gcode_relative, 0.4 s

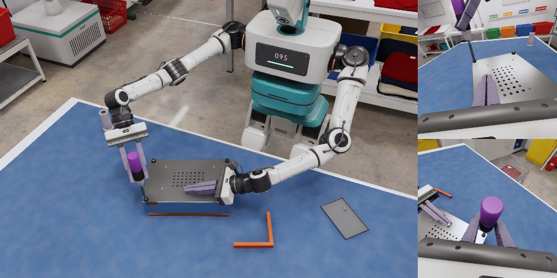R 752 -232 230, 47 53 -71, 74 -67 -1, 36. L 646 -121 106, 30 -89 -34, -95 -32 0, 2. Base. Camera 1268 359 1111, -61 -38 -70, -49 87 -5

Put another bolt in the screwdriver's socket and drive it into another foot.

T1 G91 G1 X-4.4 Y10.8 Z28.8 A0.0 B0.0 C0.0 S0.4
T2 G91 G1 X-3.5 Y6.1 Z11.8 A-0.4 B-0.5 C0.0 S0.0
